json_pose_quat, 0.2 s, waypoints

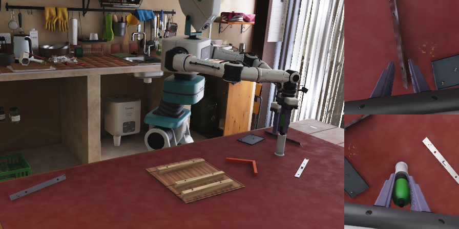R 595 -152 135, 0 0 -100, 44 -90 0, 30. L 564 107 41, 0 0 -100, -52 -86 0, 34. Base. Camera 589 -1949 702, -29 91 -29, 95 31 5
{"right": {"position": [0.595, -0.152, 0.135], "rotation": [0.001, 0.974, 0.226, -0.002], "gripper": 0.030}, "left": {"position": [0.564, 0.107, 0.041], "rotation": [0.000, -0.963, 0.268, 0.001], "gripper": 0.034}, "base": [0.000, 0.000, 0.000]}

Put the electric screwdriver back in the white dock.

{"right": {"position": [0.596, -0.152, 0.134], "rotation": [0.001, 0.974, 0.225, -0.001], "gripper": 0.060}}
